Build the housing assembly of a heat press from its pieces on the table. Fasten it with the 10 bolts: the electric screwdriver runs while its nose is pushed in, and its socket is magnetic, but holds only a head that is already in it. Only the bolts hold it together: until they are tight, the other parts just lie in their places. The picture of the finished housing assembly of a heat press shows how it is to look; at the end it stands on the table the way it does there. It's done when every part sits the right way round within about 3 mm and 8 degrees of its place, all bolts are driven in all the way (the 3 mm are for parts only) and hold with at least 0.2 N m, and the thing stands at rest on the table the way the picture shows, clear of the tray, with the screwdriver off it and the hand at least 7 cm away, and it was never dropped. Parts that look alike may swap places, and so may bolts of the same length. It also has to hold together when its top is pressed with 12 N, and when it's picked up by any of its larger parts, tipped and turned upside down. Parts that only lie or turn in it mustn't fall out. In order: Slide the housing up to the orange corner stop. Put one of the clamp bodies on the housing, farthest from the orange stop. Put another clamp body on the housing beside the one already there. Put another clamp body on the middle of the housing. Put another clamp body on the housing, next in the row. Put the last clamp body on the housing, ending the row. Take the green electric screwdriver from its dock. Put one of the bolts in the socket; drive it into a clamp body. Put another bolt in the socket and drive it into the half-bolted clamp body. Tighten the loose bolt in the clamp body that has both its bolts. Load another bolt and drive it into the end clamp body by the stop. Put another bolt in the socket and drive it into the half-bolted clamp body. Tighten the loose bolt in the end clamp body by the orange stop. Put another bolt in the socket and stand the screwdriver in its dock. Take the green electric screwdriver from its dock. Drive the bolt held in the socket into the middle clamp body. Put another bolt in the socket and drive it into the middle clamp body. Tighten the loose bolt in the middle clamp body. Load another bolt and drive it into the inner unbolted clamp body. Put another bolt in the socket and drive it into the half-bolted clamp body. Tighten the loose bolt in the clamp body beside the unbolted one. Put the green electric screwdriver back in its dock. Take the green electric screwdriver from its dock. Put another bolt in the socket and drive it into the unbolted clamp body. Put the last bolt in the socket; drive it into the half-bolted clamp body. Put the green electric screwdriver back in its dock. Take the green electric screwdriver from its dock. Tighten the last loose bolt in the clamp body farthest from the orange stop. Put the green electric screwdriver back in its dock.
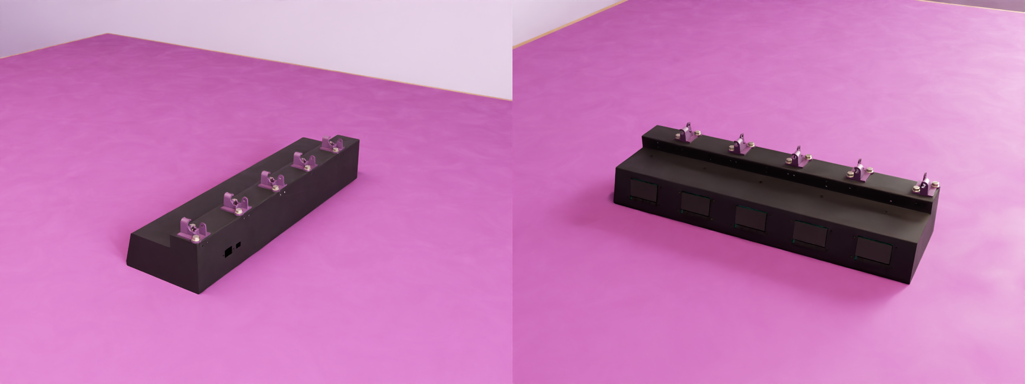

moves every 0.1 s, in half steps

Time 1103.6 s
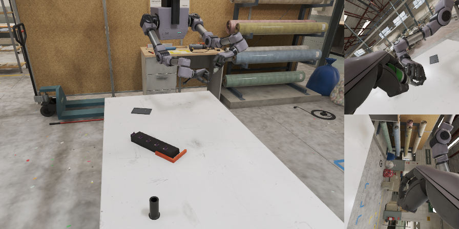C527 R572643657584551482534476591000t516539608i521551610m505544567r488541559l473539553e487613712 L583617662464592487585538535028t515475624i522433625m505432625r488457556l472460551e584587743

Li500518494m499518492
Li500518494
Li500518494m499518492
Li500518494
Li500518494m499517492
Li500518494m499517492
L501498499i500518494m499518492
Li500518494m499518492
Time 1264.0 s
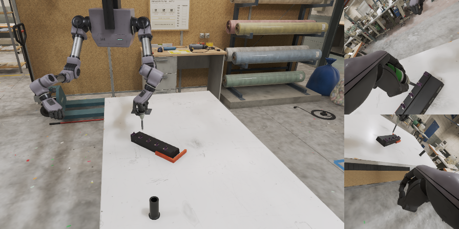C527 R335675565500600500585500448000t515541608i521550610m505543570r489541562l473538556e330627653 L460656556506600505584492554028t514475624i522433625m505432625r488457556l472460551e466620642

Li500516495m499515494
Li500516495m499516494
Li500516495m499516494
Li500516495m499516494
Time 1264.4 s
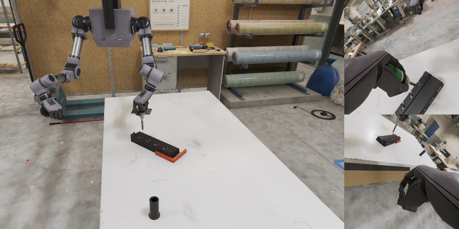C527 R336675565500600500585500448000t515541608i521550610m505543570r489541562l473538556e330627653 L461656557506600505584492554028t515475624i522433625m505432626r488457556l472460551e466620642

Li500516495m499516493
Li500516495m499515493
Li500516495m499515493
Li500515495m499515493
Li500516495m499515494
Li500516495m499516494
Lt503470490i500516495m499516494
Li500516495
Li500516495m499516493
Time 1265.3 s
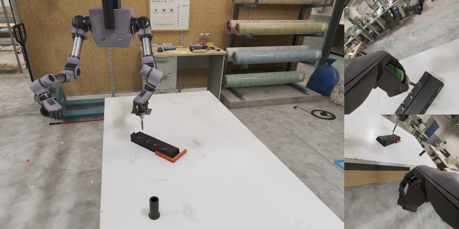C527 R336675565500600500585500448000t515541608i521550610m505543570r489541562l473538556e330627653 L461656557506600505584492554028t514475624i522433625m505432626r488457556l472460551e466620642

Lt503471490i500516495m499516493
Lt503472491i500515496m499515494
Li500515496m499515494
Li500515496m499515494
Lt503473491i500515495m499514494
Lt502475492i500514495m499514494
Li500514495m499514494
Lt503472491i500515495m499515494
Lt503469489i500517495m499517493
Lt503468488i500518494
Li500518494
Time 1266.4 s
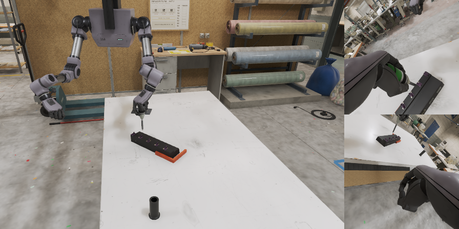C527 R336675565500600500585500448000t515541608i521550610m505543570r489541562l473538556e330627653 L461656557506600505584492554028t514475624i522433625m505432625r488457556l472460551e466620642

Li500517494
Li500517495m499517493
Li500517495m499517493
Li500517495m499517493
Lt504469489i500517495m499517493
Lt503471490i500516495m499516493
Lt503472490i500516495m499515493
Lt503473491i500515495m499515494
Lt503474491i500514495m499514494
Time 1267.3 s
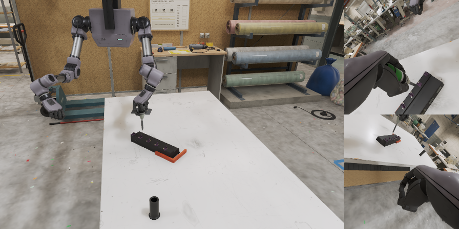C527 R336675565500600500585500448000t515541608i521550610m505543570r489541562l473538556e330627653 L461656557506600505584492554028t514475624i522433625m505432625r488457556l472460551e466620642

Lt503474492i500514496m499514494
Li500514496m499514494
Lt503471490i500516495m499516493
Li500516495m499516493
Lt503470489i500517495m499516493
Lt504469489i500517495m499517493
Li500517495m499517493
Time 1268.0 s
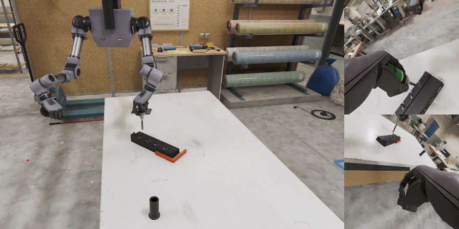C527 R336675565500600500585500448000t515541608i521550610m505543570r489541562l473538556e330627653 L461656557506600505584492554028t514475624i522433625m505432625r488457556l472460551e466620642

Li500517495m499517493
Lt503469489i500517495m499517493
Lt503470489i500517495m499516493
Li500516495m499516493
Lt503471490i500516495m499516493
Li500516495m499516493
Li500516495m499516493
Li500516495m499516493
Li500516495m499516493
Li500516495m499516493
Li500516495m499516493
Li500516495m499516493
Li500516495m499515493
Li500516495m499515493
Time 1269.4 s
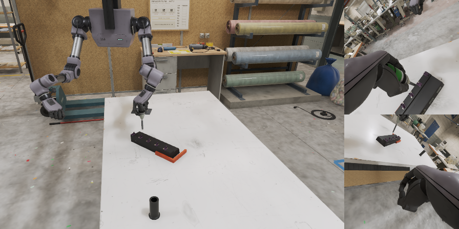C527 R336675565500600500585500448000t515541608i521550610m505543570r489541562l473538556e330627653 L461656557506600505584492554028t514475624i522433625m505432625r488457556l472460551e466620642

Li500516495m499516493
Li500516495m499516494
Li500516495m499516494
Li500516495m499516494
Li500516495m499516493
Li500516495m499516493
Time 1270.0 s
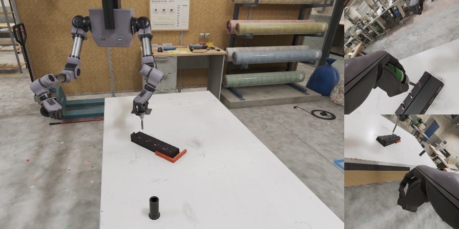C527 R336675565500600500585500448000t515541608i521550610m505543570r489541562l473538556e330627653 L461656557506600505584492554028t514475624i522433625m505432625r488457556l472460551e466620642

Li500516495m499515493
Lt503472490i500516495m499515493
Li500516495m499515493
Lt503471490i500516495m499516494
L500504500t503470490i500516495
L500514500i500516495
L499526501t503471490i500516495m499516493
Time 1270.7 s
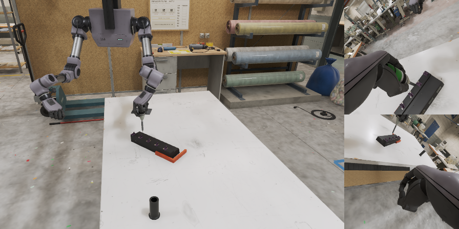C527 R336675565500600500585500448000t515541608i521550610m505543570r489541562l473538556e330627653 L461658557506600505584492554028t514475624i522433625m505432626r488457556l472460551e465621642

L497534503t503472490i500515495m499515493
L497536503t503473491i500515495m499515494
L496534502t503472491i500515496m499515494
L497522500500500500500t503471490i500516495m499516493
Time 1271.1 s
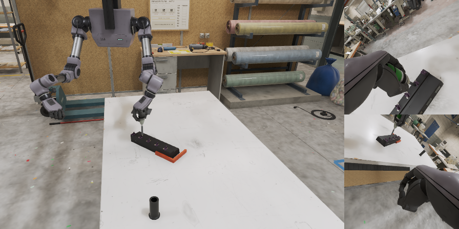C527 R336675565500600500585500448000t515541608i521550610m505543570r489541562l473538556e330627653 L460666558506600506584492554028t514475624i522432625m505432625r488457556l472460551e464622644

L499510499i500516495m499516493
Li500516495m499516493
Li500516495m499516493
Li500516495m499515493
Li500516495m499515493
Li500516495m499515493
Li500516495m499516494
Li500516495m499516494
Li500516495m499516494
Li500516495m499516493
Li500516495m499516493
Li500516495m499515493
L500498500i500516495m499515493
Li500516495m499515493
Li500516495m499516494
